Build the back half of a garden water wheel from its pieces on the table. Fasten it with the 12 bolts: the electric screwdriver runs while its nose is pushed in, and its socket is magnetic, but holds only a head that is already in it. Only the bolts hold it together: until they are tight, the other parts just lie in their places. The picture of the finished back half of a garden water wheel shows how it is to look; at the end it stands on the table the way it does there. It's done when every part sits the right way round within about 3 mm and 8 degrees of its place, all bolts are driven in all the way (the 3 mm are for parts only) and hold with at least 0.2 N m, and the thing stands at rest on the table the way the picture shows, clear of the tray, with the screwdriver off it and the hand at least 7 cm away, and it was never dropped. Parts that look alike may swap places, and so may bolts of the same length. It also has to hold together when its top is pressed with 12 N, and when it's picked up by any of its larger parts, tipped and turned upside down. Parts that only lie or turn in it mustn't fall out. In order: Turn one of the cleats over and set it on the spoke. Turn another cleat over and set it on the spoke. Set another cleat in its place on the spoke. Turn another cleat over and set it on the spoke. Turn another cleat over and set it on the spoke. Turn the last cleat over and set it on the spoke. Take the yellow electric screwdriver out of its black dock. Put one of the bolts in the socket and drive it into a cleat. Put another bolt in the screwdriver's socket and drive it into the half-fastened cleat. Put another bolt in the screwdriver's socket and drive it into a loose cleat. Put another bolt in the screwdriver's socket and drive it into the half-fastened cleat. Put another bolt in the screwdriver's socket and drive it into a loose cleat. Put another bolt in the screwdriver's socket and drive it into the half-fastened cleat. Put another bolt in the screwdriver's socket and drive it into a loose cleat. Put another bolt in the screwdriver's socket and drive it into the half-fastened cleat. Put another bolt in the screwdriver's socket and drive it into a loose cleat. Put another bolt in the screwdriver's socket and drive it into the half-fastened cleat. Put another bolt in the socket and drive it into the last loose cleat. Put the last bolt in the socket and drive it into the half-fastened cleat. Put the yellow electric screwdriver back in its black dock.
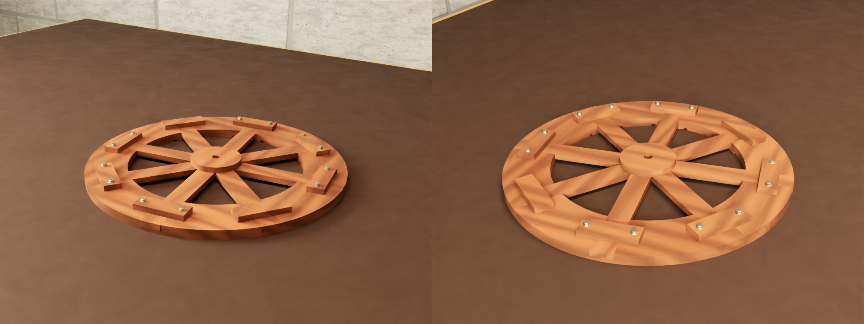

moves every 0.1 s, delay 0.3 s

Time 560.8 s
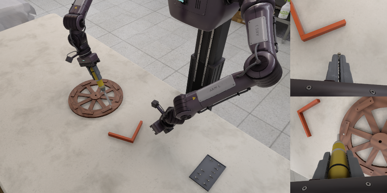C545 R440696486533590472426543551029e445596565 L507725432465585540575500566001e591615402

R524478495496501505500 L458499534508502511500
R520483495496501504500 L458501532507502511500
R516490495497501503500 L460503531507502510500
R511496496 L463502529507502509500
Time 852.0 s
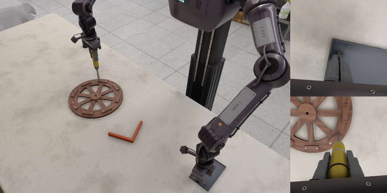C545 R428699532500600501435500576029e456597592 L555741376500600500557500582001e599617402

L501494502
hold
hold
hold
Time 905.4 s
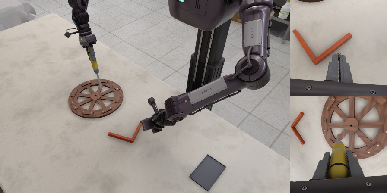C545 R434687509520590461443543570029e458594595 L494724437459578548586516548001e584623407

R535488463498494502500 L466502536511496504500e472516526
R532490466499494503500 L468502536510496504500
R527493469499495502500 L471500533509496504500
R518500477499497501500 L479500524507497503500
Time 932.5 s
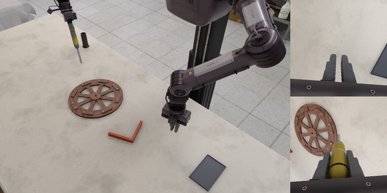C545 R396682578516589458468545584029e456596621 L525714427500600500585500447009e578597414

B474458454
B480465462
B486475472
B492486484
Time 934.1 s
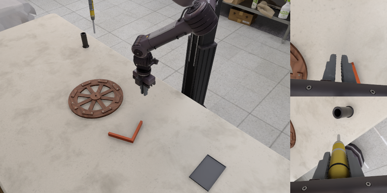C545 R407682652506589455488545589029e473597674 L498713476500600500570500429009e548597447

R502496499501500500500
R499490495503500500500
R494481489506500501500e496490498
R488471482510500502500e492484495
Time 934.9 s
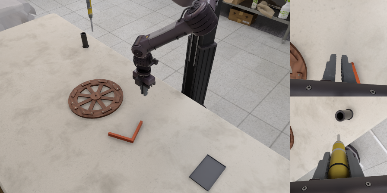C545 R404675648504593464488536593029e473592674 L497713476500600500570500429009e548597447

R481510480515500502500e475495461 Le499503500
R492510488508500501500
R499506496503500501500
R503501499501500501500
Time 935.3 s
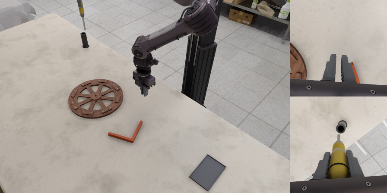C545 R391671634501600495487505599029e459585657 L497713475501600500570500429009e548596447

hold
hold
R501498499
hold
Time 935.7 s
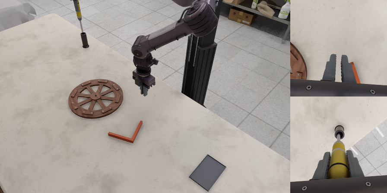C545 R390674633499600500487499599029e458586656 L498713476500600500570500429009e549597447

hold
hold
hold
hold
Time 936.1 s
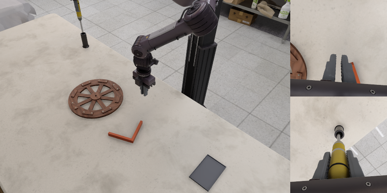C545 R389674632500600500487500599029e458586655 L497714476501600500570500429009e548597447

hold
hold
hold
hold
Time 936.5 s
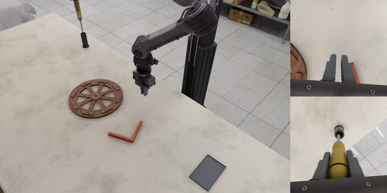C545 R390674633499600500487500599029e458586655 L498713476500600500570500429009e548597447

hold
Re497497494
R502501501 Le498501501
R502506502e496499493
R503517502 Le499503500
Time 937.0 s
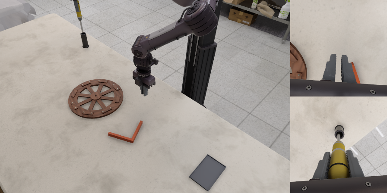C545 R390674633500600500487500599029e458586655 L498714476500600500570500429009e548597447

R502526500500500500500e494508488
R503535501
R501533499
R503535500
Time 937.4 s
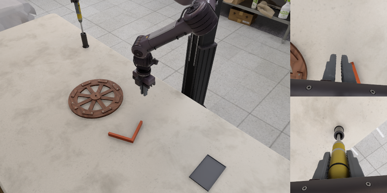C545 R390682633500600501487500599029e457588654 L498714476501600500570499429009e548597447

R502529499
R502520500
R502512500
R503506500
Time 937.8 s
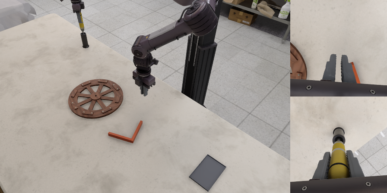C545 R390697633500600500487500599029e456595648 L497714476500600500570500429009e548597447

R503502500
hold
hold
hold
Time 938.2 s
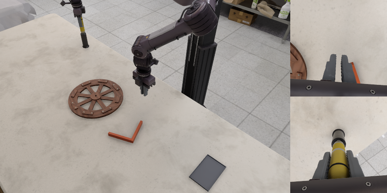C545 R390702633499600500487499599029e456597647 L498714476500600500570500429009e548596447

hold
hold
R503499500500500499533
hold
R503499500500500500500
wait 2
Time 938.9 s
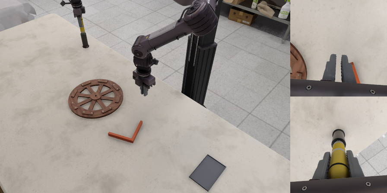C545 R389702633500600500487500599029e455598646 L498714476500600500570500429009e548597447

hold
hold
R502499499
R502497499
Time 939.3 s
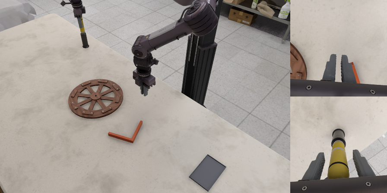C545 R390702634500600500487500599060e456598646 L498713476500600500570500429009e548597447

R501494500
R501488501
R502480501
R502473500
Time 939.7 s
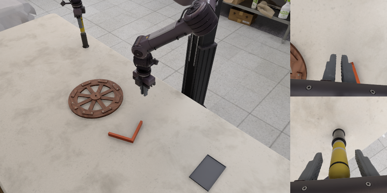C545 R390701633500600500487500599062e455597646 L498714476500600500570500429009e548597447

R502468500
R502467500
R501470500
R500476500
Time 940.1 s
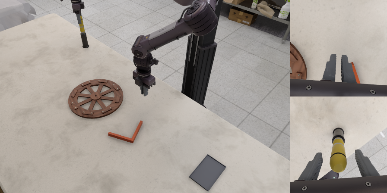C545 R389690634500600500487500599062e456592651 L498714476500600500570500429009e548597447

R501483499
R502490499
hold
hold
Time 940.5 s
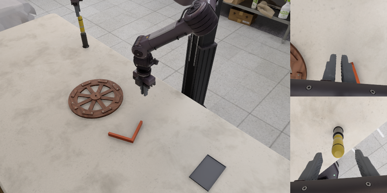C545 R389680634500600500487500599062e457587653 L498714476500600500570500429009e548597447

hold
hold
hold
hold
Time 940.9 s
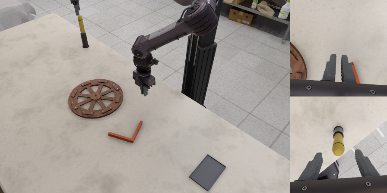C545 R389679634500600500487500599062e457587654 L498714476500600500570500429009e548597447

hold
hold
hold
hold
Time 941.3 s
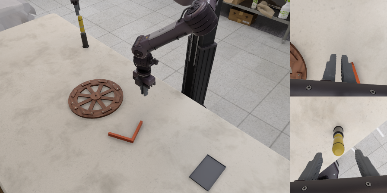C545 R389679634500600500487500599062e457587654 L498714476500600500570500429009e548597447

hold
hold
hold
hold
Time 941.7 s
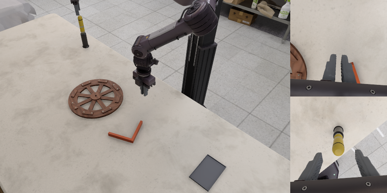C545 R389679634500600500487500599062e457587654 L498714476500600500570500429009e548597447

done
